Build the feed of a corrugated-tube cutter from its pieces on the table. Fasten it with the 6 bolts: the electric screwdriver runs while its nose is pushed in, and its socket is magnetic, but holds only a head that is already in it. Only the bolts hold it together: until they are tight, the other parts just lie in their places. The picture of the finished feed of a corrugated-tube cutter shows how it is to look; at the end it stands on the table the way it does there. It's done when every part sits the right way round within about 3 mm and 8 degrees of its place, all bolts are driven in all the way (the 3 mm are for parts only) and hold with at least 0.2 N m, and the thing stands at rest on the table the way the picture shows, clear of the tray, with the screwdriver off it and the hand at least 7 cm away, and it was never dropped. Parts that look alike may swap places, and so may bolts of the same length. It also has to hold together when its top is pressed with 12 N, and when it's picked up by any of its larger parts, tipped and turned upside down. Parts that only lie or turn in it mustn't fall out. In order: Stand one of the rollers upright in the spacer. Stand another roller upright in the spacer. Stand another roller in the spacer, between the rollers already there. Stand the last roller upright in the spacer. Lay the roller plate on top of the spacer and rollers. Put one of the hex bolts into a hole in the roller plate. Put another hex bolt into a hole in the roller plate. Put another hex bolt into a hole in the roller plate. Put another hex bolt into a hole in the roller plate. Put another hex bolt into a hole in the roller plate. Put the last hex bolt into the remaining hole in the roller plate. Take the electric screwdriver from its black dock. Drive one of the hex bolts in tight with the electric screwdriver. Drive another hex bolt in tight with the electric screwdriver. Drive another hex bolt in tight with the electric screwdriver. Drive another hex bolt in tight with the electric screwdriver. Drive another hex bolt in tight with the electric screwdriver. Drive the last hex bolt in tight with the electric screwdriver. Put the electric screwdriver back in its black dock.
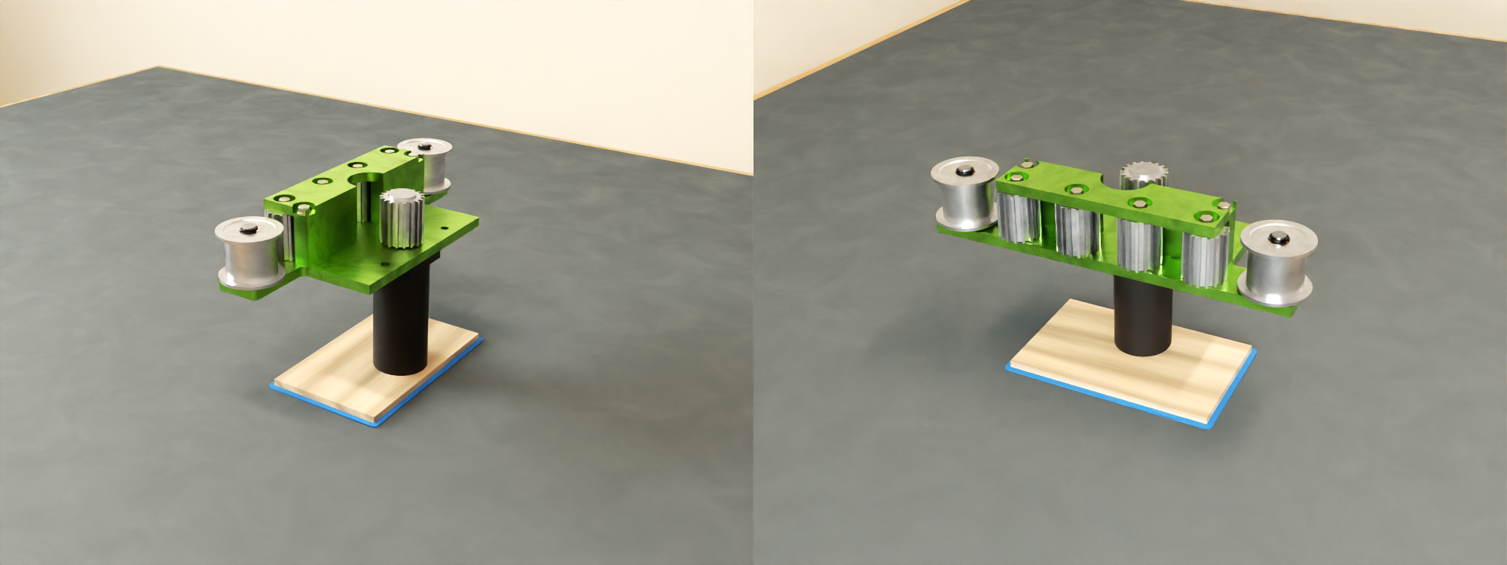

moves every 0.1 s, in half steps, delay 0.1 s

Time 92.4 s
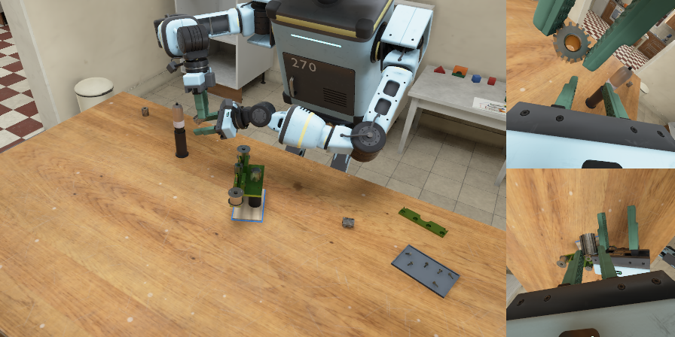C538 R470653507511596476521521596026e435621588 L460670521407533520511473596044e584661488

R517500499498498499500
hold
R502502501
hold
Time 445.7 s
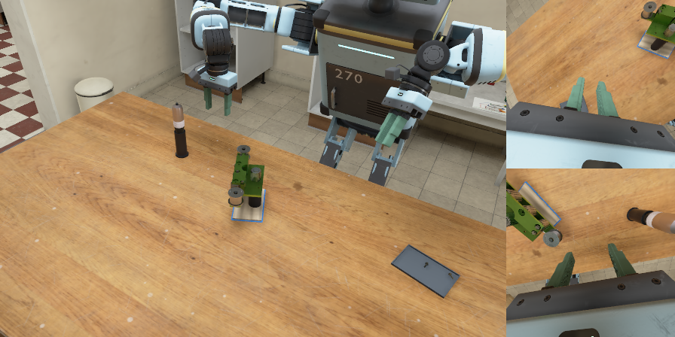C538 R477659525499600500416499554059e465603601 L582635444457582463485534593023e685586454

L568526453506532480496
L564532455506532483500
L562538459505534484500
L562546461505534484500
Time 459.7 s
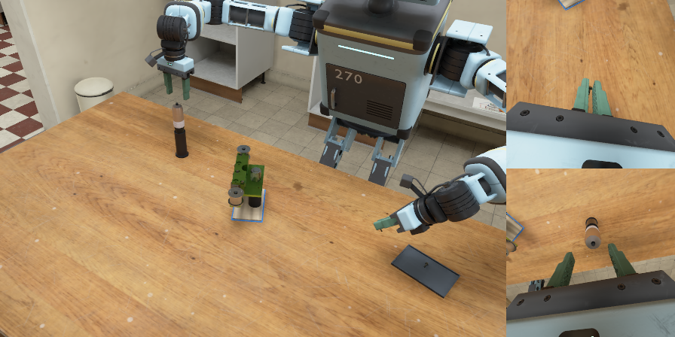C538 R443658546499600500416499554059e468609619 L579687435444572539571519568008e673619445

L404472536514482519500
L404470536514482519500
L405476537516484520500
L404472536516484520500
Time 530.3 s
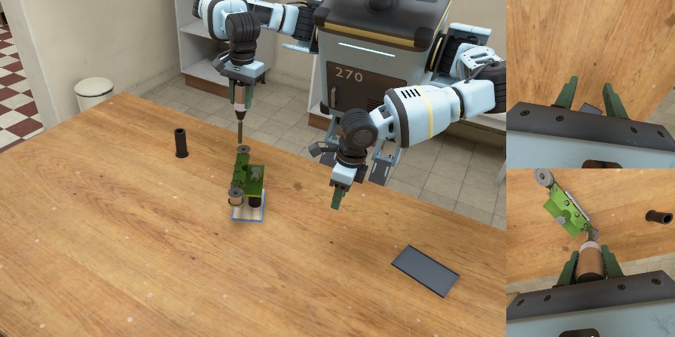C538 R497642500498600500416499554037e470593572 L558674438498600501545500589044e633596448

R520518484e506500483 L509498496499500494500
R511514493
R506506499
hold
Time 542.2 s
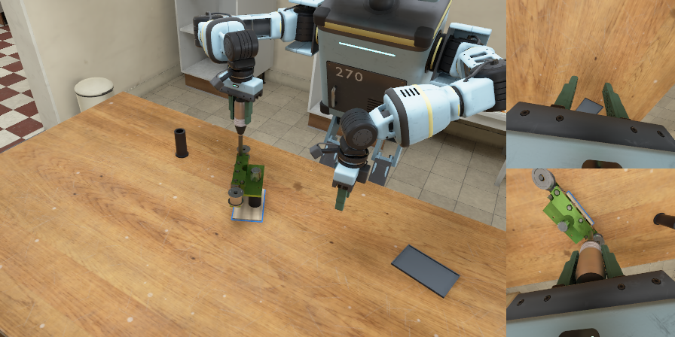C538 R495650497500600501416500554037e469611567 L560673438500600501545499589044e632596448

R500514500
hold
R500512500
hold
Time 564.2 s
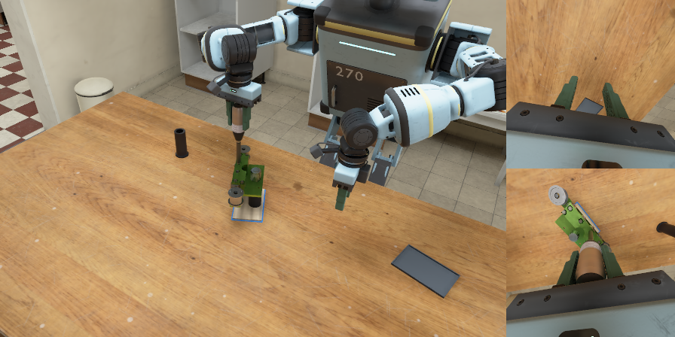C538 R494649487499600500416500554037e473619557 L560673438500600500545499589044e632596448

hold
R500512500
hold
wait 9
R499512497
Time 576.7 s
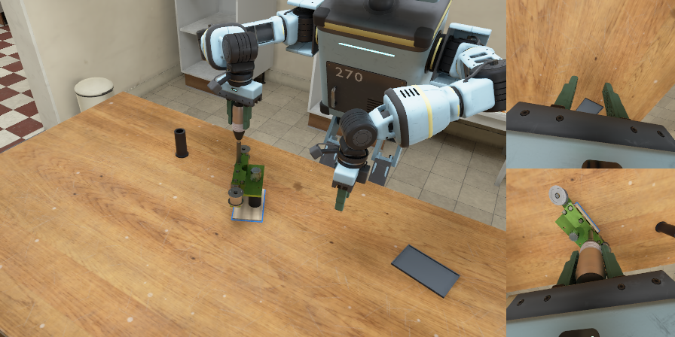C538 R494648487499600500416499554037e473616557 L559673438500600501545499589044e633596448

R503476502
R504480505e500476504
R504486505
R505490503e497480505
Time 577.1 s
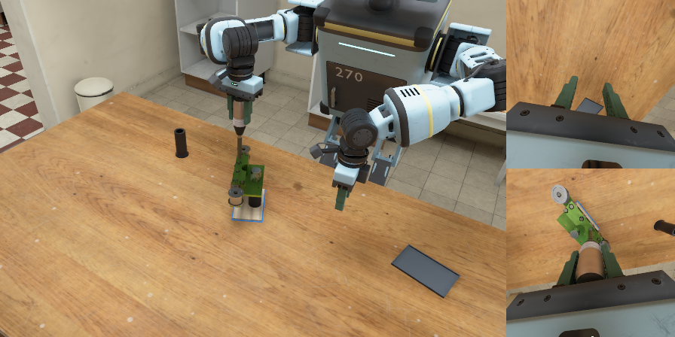C538 R494643488499600500416499554037e473611558 L559673438500600500545499589044e632595448

R505498503
hold
hold
hold
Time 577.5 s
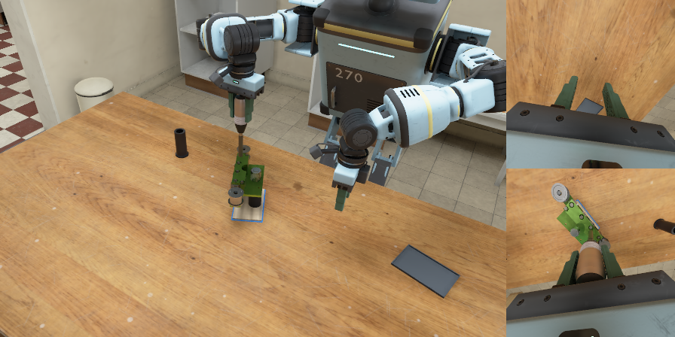C538 R495643488500600500416500554037e472610558 L559673438500600500545500589044e633596448

hold
hold
hold
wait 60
R499500494
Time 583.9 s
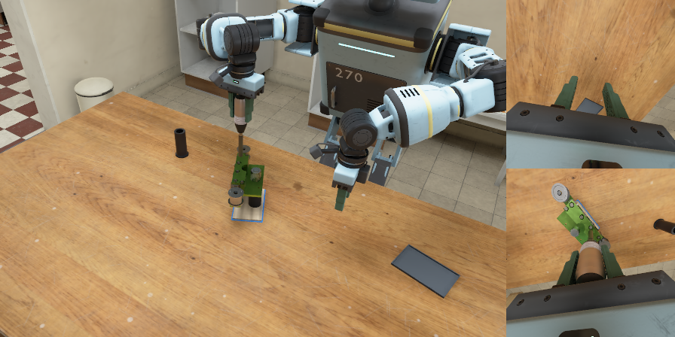C538 R495643488500600500416500554037e472610558 L559673438500600501545499589044e633596448

R497502486e504488493
R495504473e510480485
R494504461
R493508458
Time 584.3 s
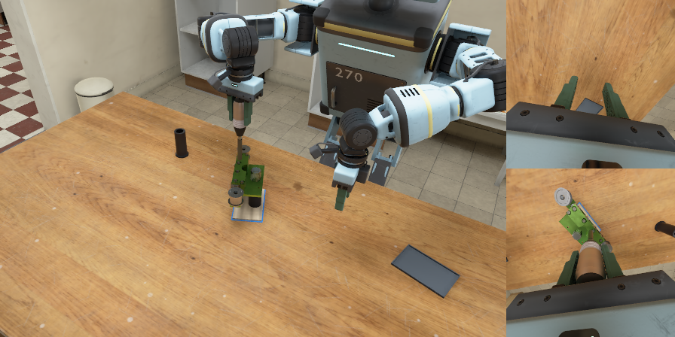C538 R494644484500600501416500554037e473608556 L559673438500600500545499589044e633596448

R492510464
R493508477
R498506489
R500504496
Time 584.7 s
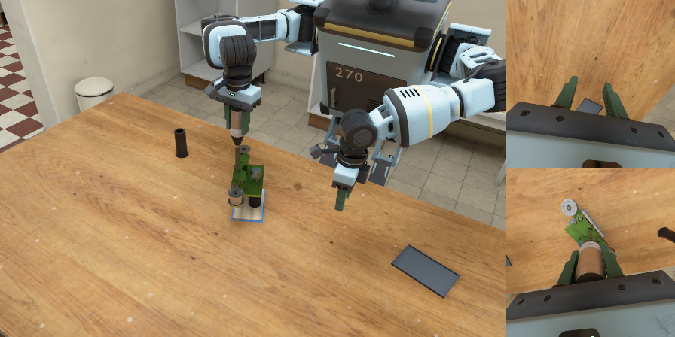C538 R493646477500600500416500554037e477608550 L559673438500600501545499589044e632596448

hold
hold
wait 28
R500506500501500498500
R500514500
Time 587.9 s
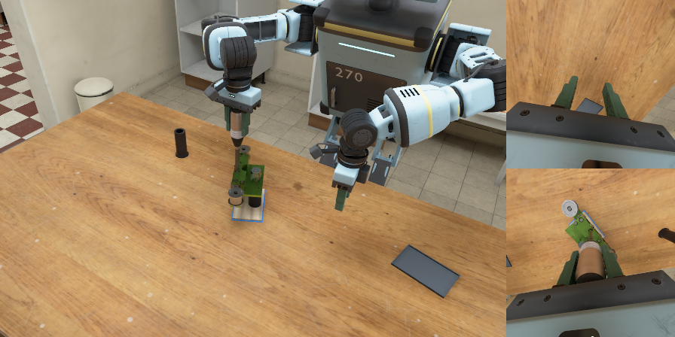C538 R493647477500600501416500554037e477608550 L559673438500600501545499589044e632596448

R500520500
R502522501
hold
R500516500
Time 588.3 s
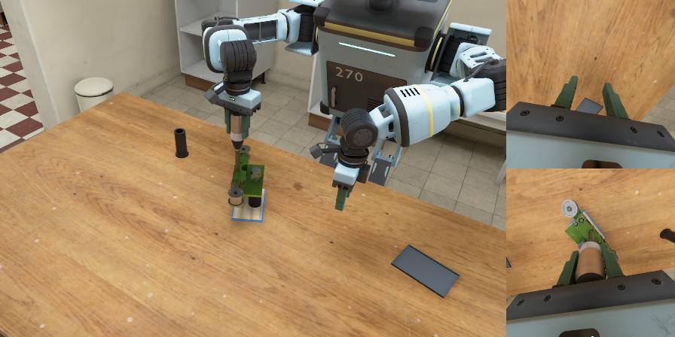C538 R493649477500600500416500554037e477609550 L560673438500600500545499589044e632596448

hold
R500510500
hold
hold
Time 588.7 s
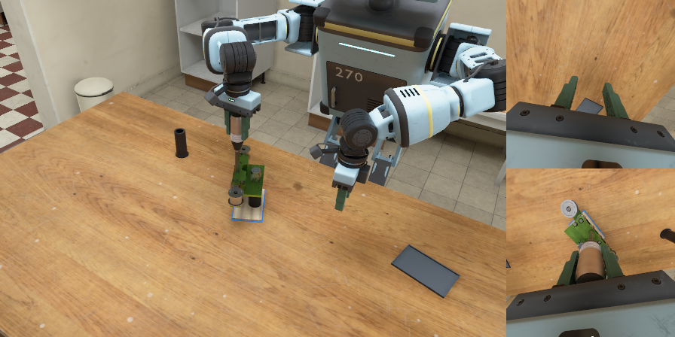C538 R493650477500600501416500554037e477610550 L559673438500600501545499589044e632596448

R500512500
hold
R500512500
hold
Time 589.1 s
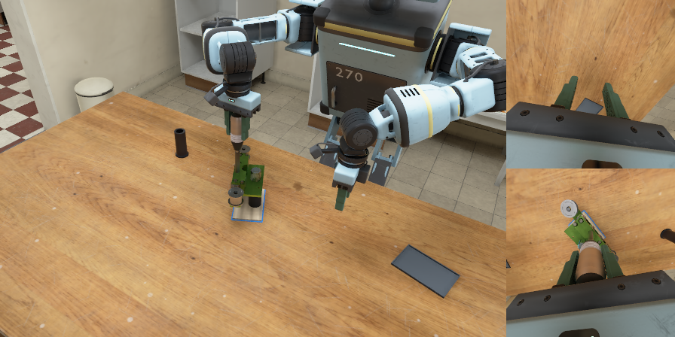C538 R493650477500600501416500554037e477610550 L560673438500600501545499589044e632596448

R500512500
R500514500
hold
hold
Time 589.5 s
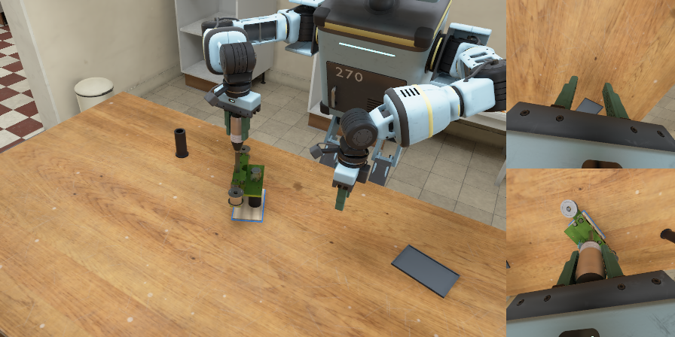C538 R493650477500600501416500554037e477610550 L560673438500600500545499589044e632596448

hold
hold
hold
hold
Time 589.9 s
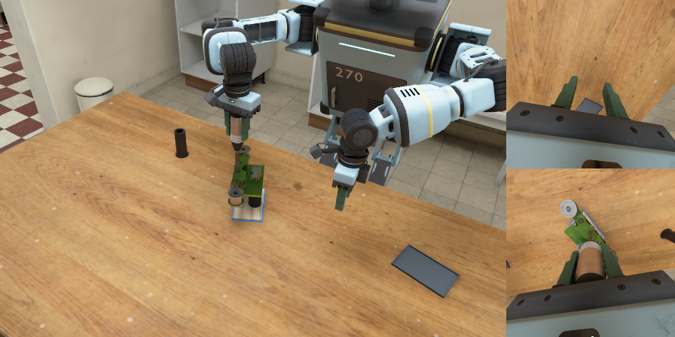C538 R493650477500600501416500554037e477610550 L560673438500600501545499589044e632596448

R500512500
hold
R500512500
hold
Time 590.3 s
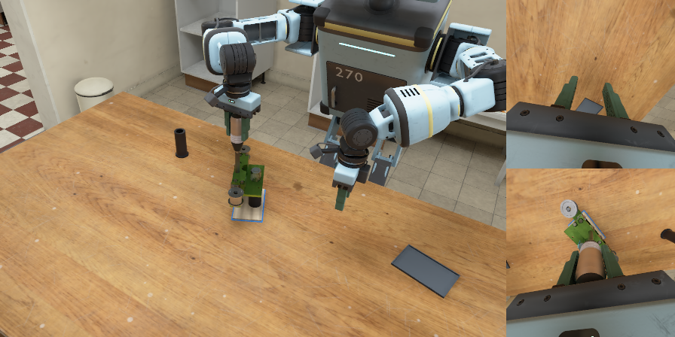C538 R493650477500600501416500554037e477610550 L560673438500600501545499589044e632596448

R500512500
hold
R500512500
hold
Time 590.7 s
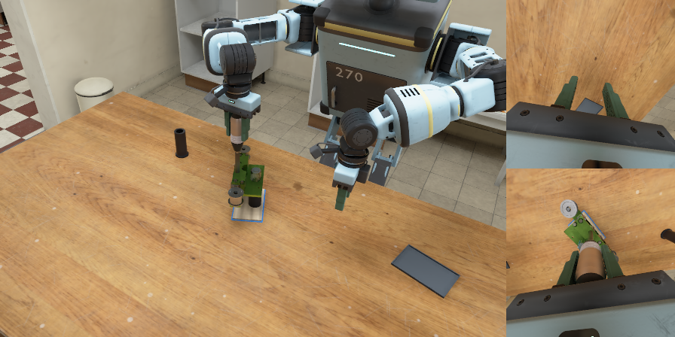C538 R493651477500600501416500554037e477610550 L560673438500600500545499589044e632596448

R500512500
hold
R500514500
hold
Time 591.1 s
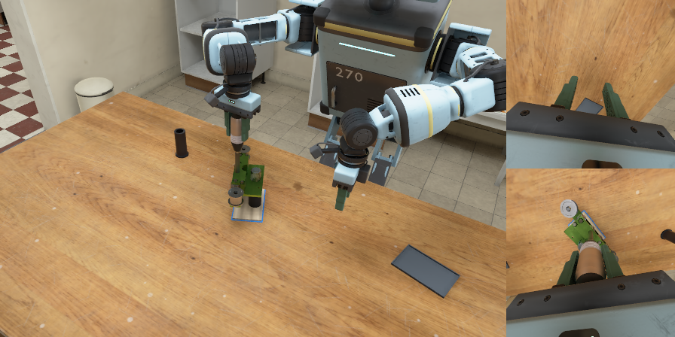C538 R493651477500600501416500554037e477610550 L560673438500600500545499589044e632596448

hold
hold
Re502534497
hold
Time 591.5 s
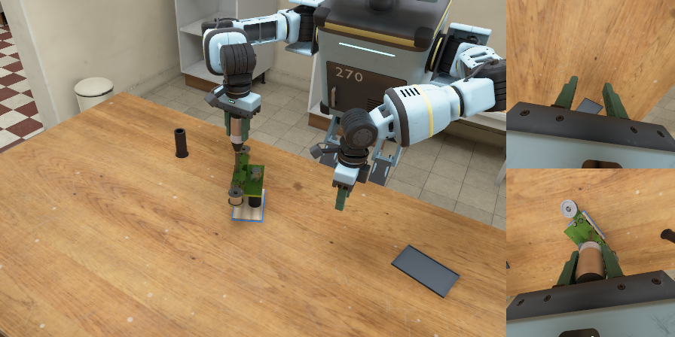C538 R493651477500600501416500554037e477612550 L560673438500600500545499589044e632596448

hold
hold
hold
hold
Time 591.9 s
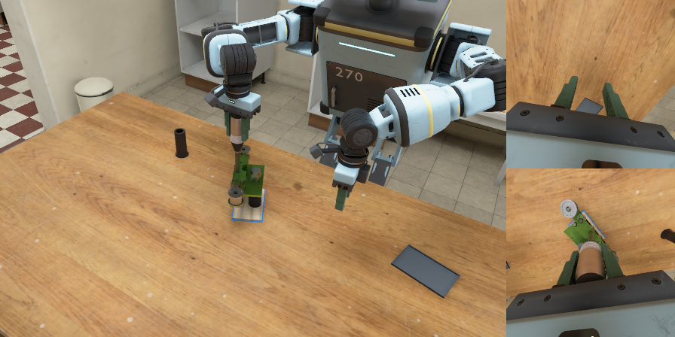C538 R493651477500600501416500554037e477614550 L560673438500600500545499589044e632596448

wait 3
R500512500
R500508500
R500502500e498488503
R500490500e498476503
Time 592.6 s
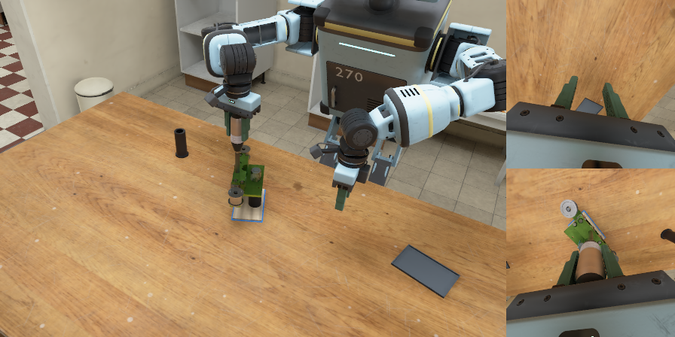C538 R493650477500600501416500554037e477612550 L559673438500600501545499589044e632596448

R499482497
R499478490
R500474481
R498486470
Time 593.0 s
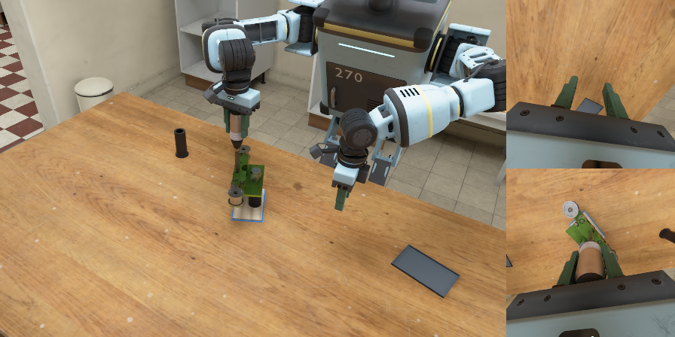C538 R493646475501600501416500554037e478609548 L559673438500600500545499589044e633596448

R496494462
R496500465
R498504473
R498506485
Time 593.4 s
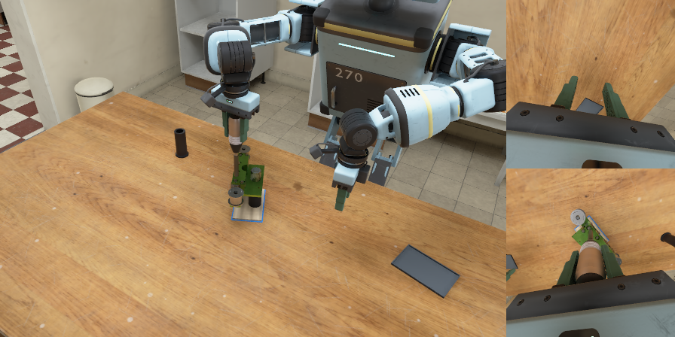C538 R492646467501600501416500554037e483608542 L559673438500600501545499589044e633596448

R499504494
hold
hold
hold
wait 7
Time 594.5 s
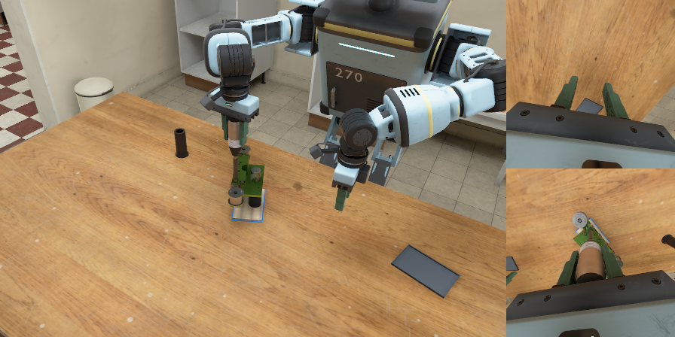C538 R492647467501600501416500554037e484608541 L559673438500600501545499589044e633596448

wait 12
R501504498
R501512498
R500518500
R501522503
hold
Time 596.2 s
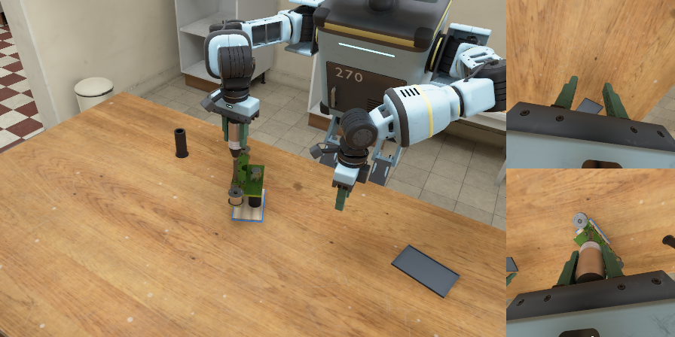C538 R492648466500600501416500554037e484609541 L559673438500600501545499589044e633596448

R500516500
hold
L498500499
hold
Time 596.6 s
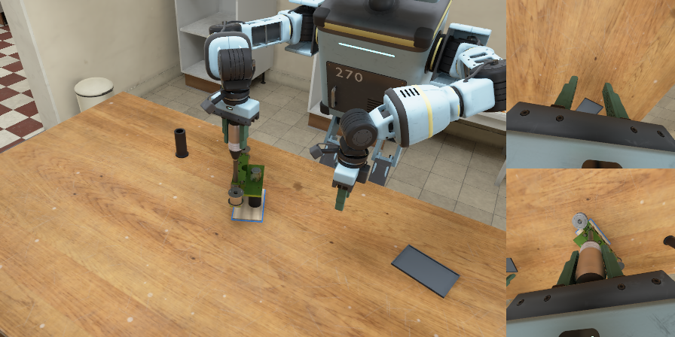C538 R492650466500600501416500554037e483609541 L559673438500600501545499589044e632596448

R500512500
hold
hold
R500514500
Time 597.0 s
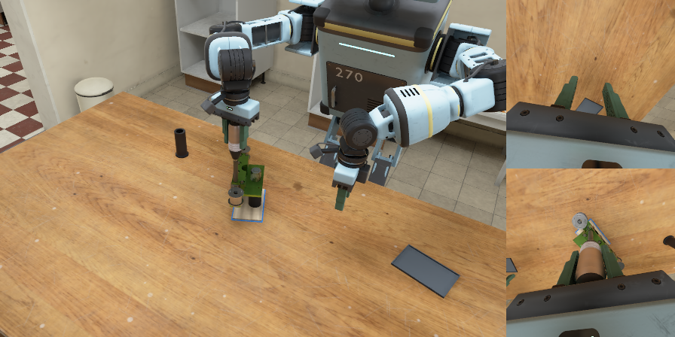C538 R492650466500600501416500554037e484610541 L559673438500600501545499589044e632596448

hold
hold
hold
R500514500
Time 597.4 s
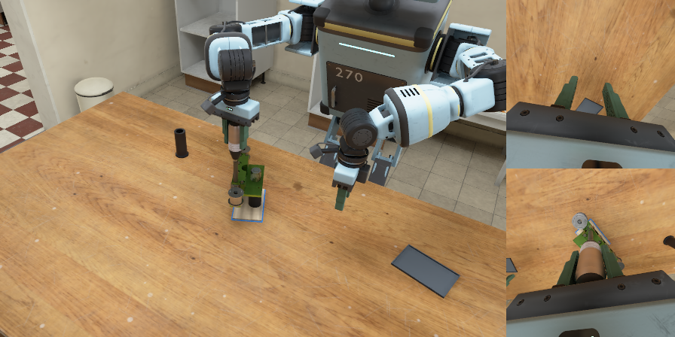C538 R492650466500600501416500554037e483610541 L559673438500600500545499589044e632596448

hold
hold
hold
R500514500
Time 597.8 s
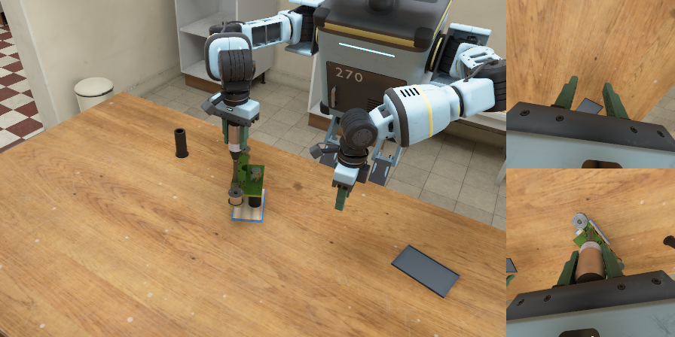C538 R492650466500600501416500554037e483610541 L559673438500600501545499589044e632596448

hold
hold
R500514500
hold
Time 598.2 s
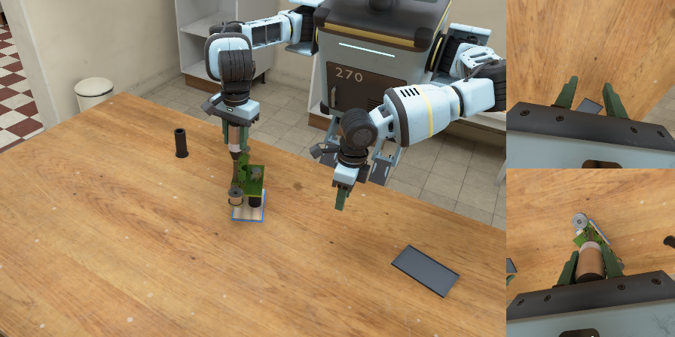C538 R492650466500600501416500554037e483610541 L559673438500600501545499589044e632596448

hold
hold
hold
R500514500
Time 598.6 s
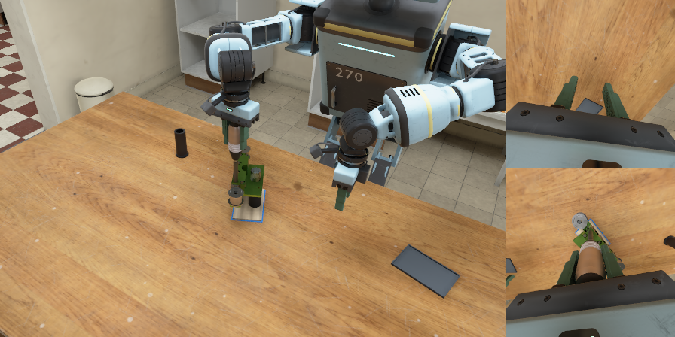C538 R492650466500600501416500554037e483610541 L559673438500600501545499589044e632596448

hold
hold
hold
hold
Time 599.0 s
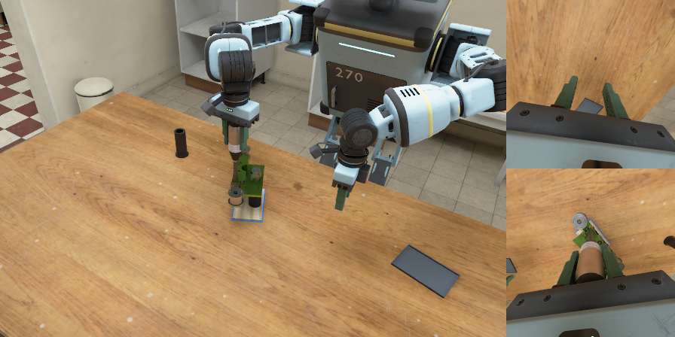C538 R492651466500600501416500554037e483610541 L559673438500600500545499589044e632596448

hold
hold
hold
hold
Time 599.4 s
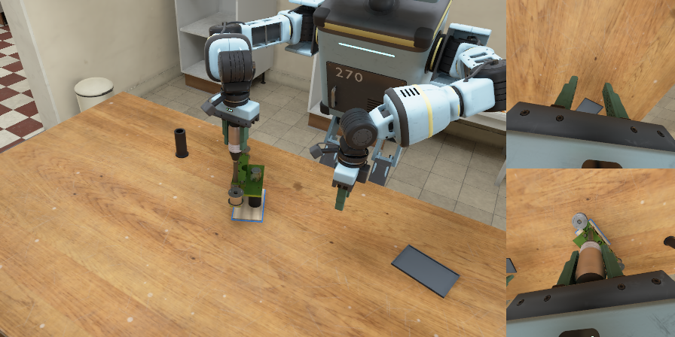C538 R492651466500600501416500554037e483610541 L559673438500600500545499589044e632596448

hold
hold
hold
hold
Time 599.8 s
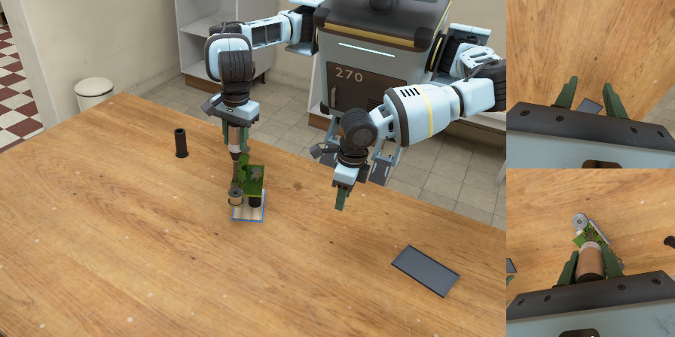C538 R492651466500600501416500554037e483610541 L559673438500600500545499589044e632596448

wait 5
R500508500
R500502500
R500494500
R500484500
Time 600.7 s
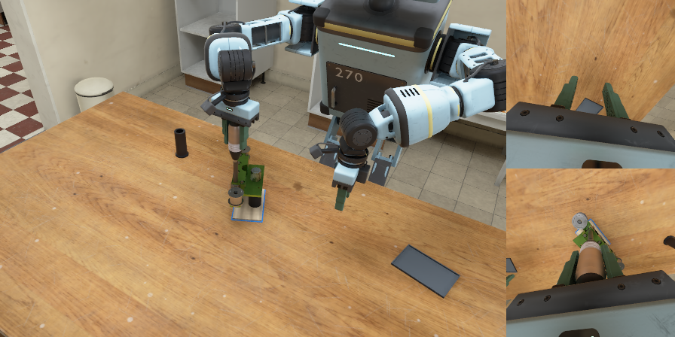C538 R492650466500600501416500554037e483610541 L559673438500600501545499589044e632596448

R508478498
R517474496
R520486494
R520496494
